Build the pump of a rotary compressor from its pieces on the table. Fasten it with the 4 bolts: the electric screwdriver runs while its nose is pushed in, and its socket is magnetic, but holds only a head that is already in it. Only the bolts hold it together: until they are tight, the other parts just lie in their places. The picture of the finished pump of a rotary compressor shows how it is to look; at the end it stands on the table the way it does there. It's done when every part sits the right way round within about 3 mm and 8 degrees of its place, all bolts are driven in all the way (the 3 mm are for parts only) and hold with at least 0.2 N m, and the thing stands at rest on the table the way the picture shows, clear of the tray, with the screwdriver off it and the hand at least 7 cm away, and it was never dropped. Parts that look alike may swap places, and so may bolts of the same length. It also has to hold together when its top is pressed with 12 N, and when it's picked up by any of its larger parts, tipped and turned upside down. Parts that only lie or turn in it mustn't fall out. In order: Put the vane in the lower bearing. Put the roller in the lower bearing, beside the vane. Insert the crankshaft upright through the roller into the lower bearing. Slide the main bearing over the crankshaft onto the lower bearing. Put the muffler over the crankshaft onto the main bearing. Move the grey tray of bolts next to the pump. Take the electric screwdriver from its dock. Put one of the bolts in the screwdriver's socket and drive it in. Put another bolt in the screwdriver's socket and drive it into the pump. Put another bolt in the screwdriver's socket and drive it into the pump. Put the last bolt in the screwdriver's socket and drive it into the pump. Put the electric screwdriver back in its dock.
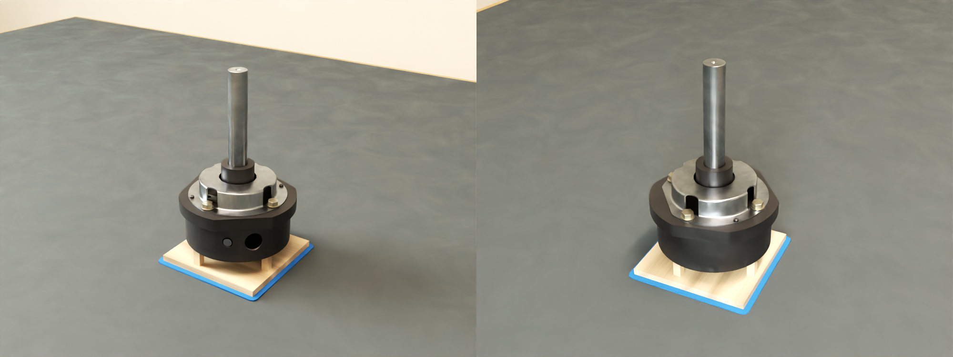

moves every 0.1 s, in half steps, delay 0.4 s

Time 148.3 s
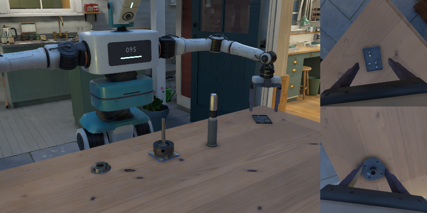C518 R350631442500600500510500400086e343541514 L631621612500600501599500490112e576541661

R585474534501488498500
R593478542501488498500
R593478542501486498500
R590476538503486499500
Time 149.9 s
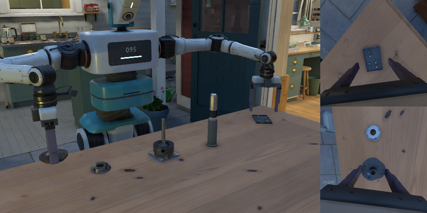C518 R416610471500600500542500409086e350546506 L631621612500600501599500490112e576541661

R591480541503486499500
R591478537501486498500e588498457
R590476534500486500500e586472463 Le500500500
R589474536500488500500e587464470
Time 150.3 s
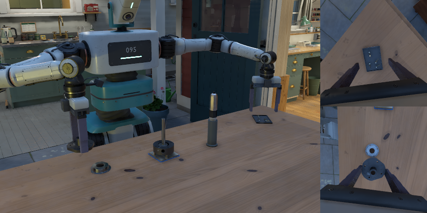C518 R439604481501600500552500414086e369553492 L631621612500600501599500490112e576541661

R590476538501488498500e586462476 Le500496500
R588482538501486498500
R588480538499486497500e590468488
R588476539499486497500e589460495 Le500498500
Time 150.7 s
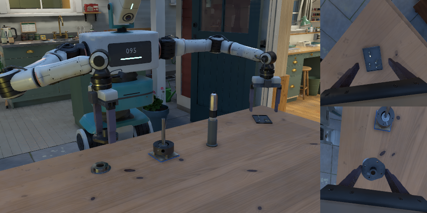C518 R456601488500600500559500419086e384551485 L631622612500600501599500490112e576542662

R578478537501488498500
R565482532501490498500
R547490522
R535492515498496499500
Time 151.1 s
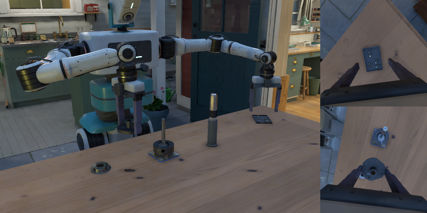C518 R476597497500600501567500426086e404544481 L632622612500600501599500490112e576542662

R519494506
R508496501
R500496500501500498500
hold
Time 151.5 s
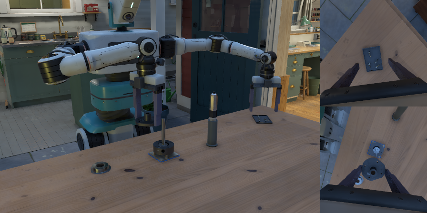C518 R490593504500600501572500431086e420540482 L632622612500600501599500490112e576541661

hold
hold
hold
R500498500
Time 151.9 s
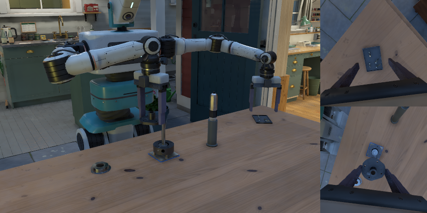C518 R493593505501600500573500432086e422540483 L631622612500600501599500490112e576541661

R502498501
R507498505503500499500
R511498511503500497500
R516498518505500493500
R522500525508500492500
R526502531510498491500
R528504531510498491500
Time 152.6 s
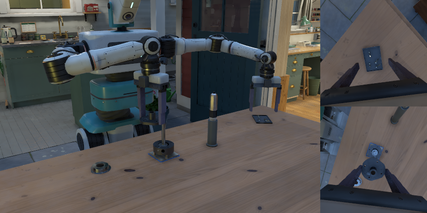C518 R494593505501600502573500432086e423541483 L631622612500600501599500490112e576541661

R525502528508500491500
R519498521508500492500
R513496514507500494500
R508496508
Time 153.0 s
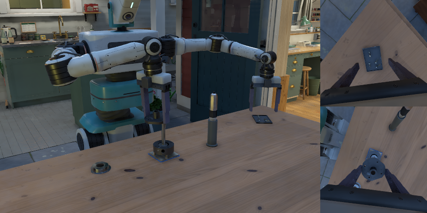C518 R499594511507599508574500432086e425543483 L631622612500600501599500490112e576541661

R503498503501500498500
hold
hold
hold
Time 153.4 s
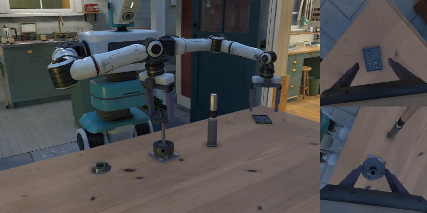C518 R503594515512598513574500432086e425545484 L631622612500600501599500490112e576541661

hold
R498500499
R498504499
R501504503
R503502503
R505502504
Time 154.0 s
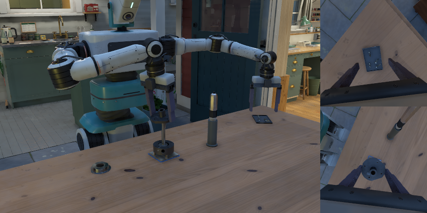C518 R503594515512598513574500432086e425545484 L631622612500600501599500490112e576541661

R504502506
R504502506
R504498506499500502500
R502498501490500509500
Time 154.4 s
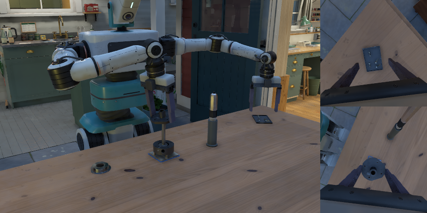C518 R503595516513598513574499432086e426545484 L631622612500600501599500490112e576541661

R498500499483500514500
R499502497483500514500
R497504497489500511500
R497506497493500506500
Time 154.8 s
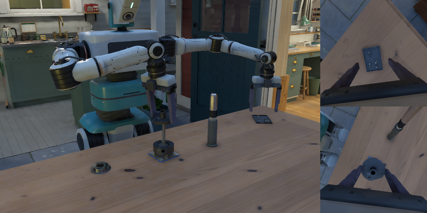C518 R504596517512599512573500432086e427545484 L631622612500600501599500490112e576541661

R498506499
R499502502500500500500
hold
R500498500
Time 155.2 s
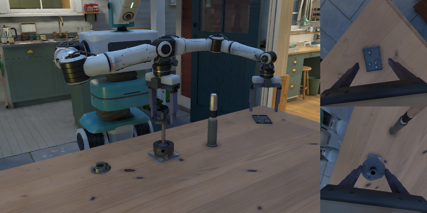C518 R504597516501600501574500432086e435542486 L632622612500600501599500490112e576541662

hold
hold
R500500500
R501504498
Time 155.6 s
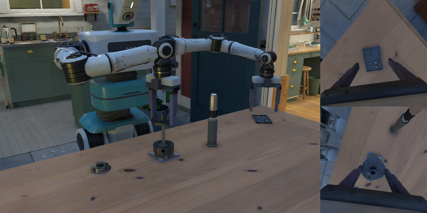C518 R504598516501600500574500432086e435542487 L631622612500600501599500490112e576541661

R501514498
R498524499
R500532500
R500538500
R500542500
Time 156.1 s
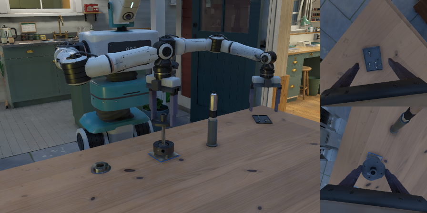C518 R504599516501600500574500432086e435542487 L631622612500600501599500490112e576541661

R500538500
R500534500
R500530500
R500524500
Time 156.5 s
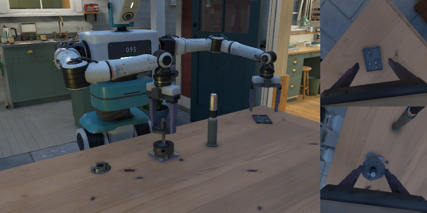C518 R504609516501600500574500432086e434547487 L631622612500600501599500490112e576541661

R500520500
R500514500
R500510500
R500506500
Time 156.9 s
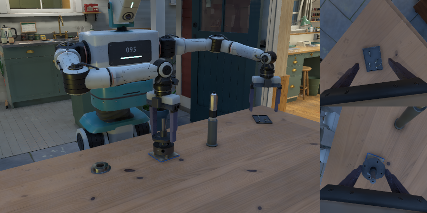C518 R504616516501600500574500432086e434550487 L631622612500600501599500490112e576541661

R500504500
hold
hold
hold
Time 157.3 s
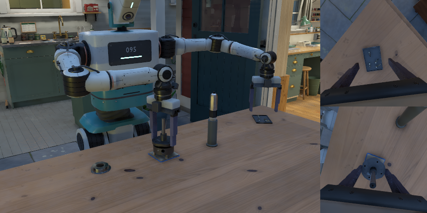C518 R504619516501600500573500432086e434552487 L631622612500600501599500490112e576541661

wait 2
R500500500
R500506500500502500500
R500508500
R500506500500504500500
R500506500
R502510501498504499500
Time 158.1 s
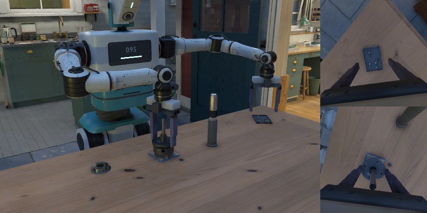C518 R504620516501600500574500432086e434553487 L631622612500600501599500490112e576541661

hold
R502512501501500498500
hold
R502512501499498497500
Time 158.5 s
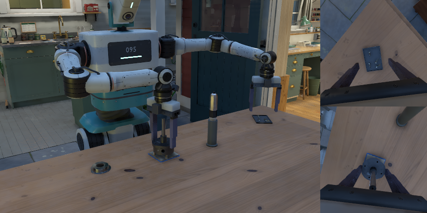C518 R503621516500600500572500431086e434553487 L631621612500600500599500490112e576541661

R500510500499496497500
R500512500497496497500
R501510498499496497500
R501510498498494499500
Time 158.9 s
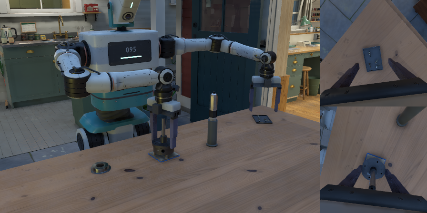C518 R503621516499600501573501431086e434553487 L631622612500600500599500490112e576541661

hold
R501512498500492500500
hold
hold
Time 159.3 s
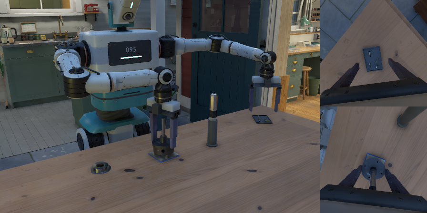C518 R504621516500600500574500432086e434554487 L631621612500600500599500490112e576541661

hold
hold
R501510498500496500500
R501512498500498500500
R501512498500500500500
R501512498500502500500
R501512498500504500500
R501512498500506500500
hold
R501510498500508500500
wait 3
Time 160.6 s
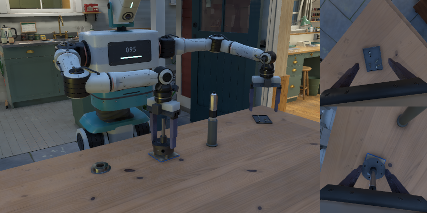C518 R503621516500600500573500432086e434554487 L631621612500600500599500490112e576541661

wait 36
R502506501498504499500
R502504501500502500518
hold
hold
hold
R498500499
R496496498
R493492495
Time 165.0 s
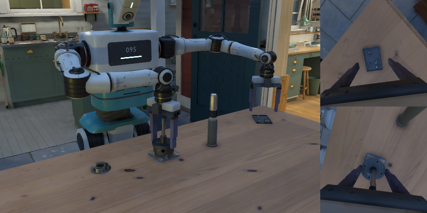C518 R504621516500600500573500432099e434554487 L631621612500600501599500490112e576541661

R489486489
R485480485
R482474481
R479470478
